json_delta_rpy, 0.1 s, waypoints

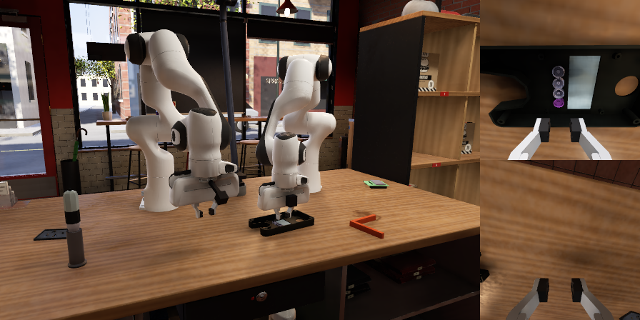R 570 -310 140, -1 -1 -100, 18 -98 0, 26. L 464 2 51, 0 0 -100, -13 99 0, 23. Camera 1410 -542 451, -91 36 -18, 37 93 0

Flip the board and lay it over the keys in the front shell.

{"right": {"position": {"x": 0.3, "y": 0.7, "z": 0.1}, "rotation": {"roll": 0.4, "pitch": 0.1, "yaw": -0.3}}, "left": {"position": {"x": 13.7, "y": 32.5, "z": 26.0}, "rotation": {"roll": -0.4, "pitch": 0.4, "yaw": 0.3}, "grip": 0.75}}
